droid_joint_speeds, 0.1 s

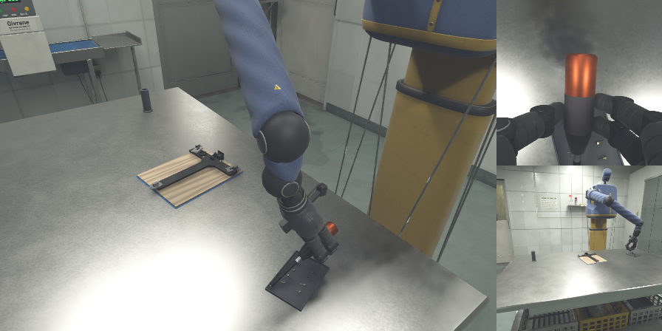R joints 77 0 -121 73 -62 21 77, 601 138 71, -43 2 -90, 3 100 1, 29, tips 0 -26 176, 15 25 178, -15 25 178. Torso joints 941. Base. Camera 1064 523 669, -48 -69 -54, -82 57 0

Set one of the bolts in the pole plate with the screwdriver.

[0.02, -0.51, -0.30, -0.45, -0.46, 0.19, -0.11, 0.91, 0.000, 0.000, 0.000, 0.000, 0.000, 0.000, 0.000, 0.000, 0.000, 0.000, 0.000, 0.000, 0.00]
